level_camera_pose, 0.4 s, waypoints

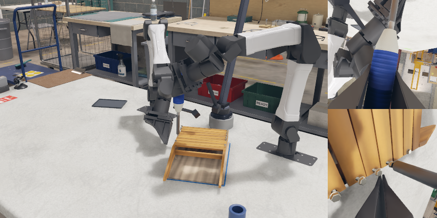R -2 574 1091, -23 77 -60, -11 -63 -77, 3. L 41 391 1080, -66 46 59, -66 1 -75, 37. Camera 618, -1 38 92, 100 2 0
R500643523477577440489437423003 L510598520434546559434501425037

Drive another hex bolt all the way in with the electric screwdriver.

R500643523477577440489437423002 L510598520434547559434501425027
